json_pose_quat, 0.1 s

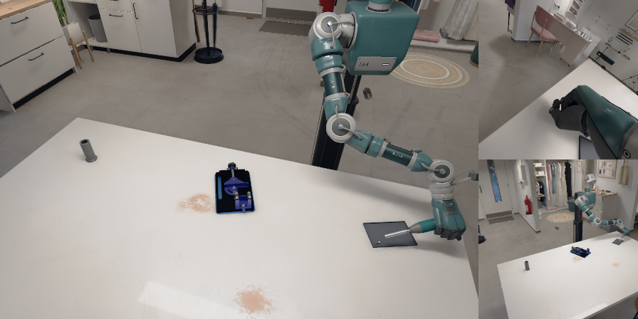R 578 213 40, 8 17 -98, 100 2 9, 0, tips 34 65 102, 20 42 64, 5 37 68, -9 30 67, -21 28 67. Base. Camera 1165 -444 886, -75 -1 -66, -2 100 0
{"arm": {"position": [0.578, 0.213, 0.040], "rotation": [0.027, -0.694, -0.714, -0.089], "gripper": 0.000, "thumb": [0.034, 0.065, 0.102], "index": [0.020, 0.042, 0.064], "middle": [0.005, 0.037, 0.068], "ring": [-0.009, 0.030, 0.067], "little": [-0.021, 0.028, 0.067]}, "base": [0.000, 0.000, 0.000]}

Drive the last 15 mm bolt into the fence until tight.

{"arm": {"position": [0.576, 0.212, 0.023], "rotation": [0.033, -0.697, -0.712, -0.080], "thumb": [0.034, 0.066, 0.103], "index": [0.019, 0.042, 0.062], "middle": [0.005, 0.043, 0.056], "ring": [-0.010, 0.043, 0.049], "little": [-0.022, 0.039, 0.047]}}
